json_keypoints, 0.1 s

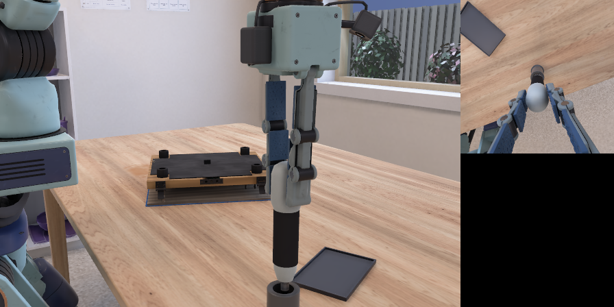R 253 -482 227, 0 0 -100, -13 -99 0, 35. Base. Camera -43 -867 375, 48 84 -24, 87 -50 -1
{"arm": {"points": [252.7, -481.8, 347.3, 256.1, -454.2, 227.4, 249.0, -508.8, 227.3]}, "base": [0.0, 0.0, 0.000]}

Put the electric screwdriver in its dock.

{"arm": {"points": [252.9, -481.2, 341.3, 255.6, -458.4, 221.4, 249.8, -503.5, 221.3]}, "base": [0.0, 0.2, 0.000]}
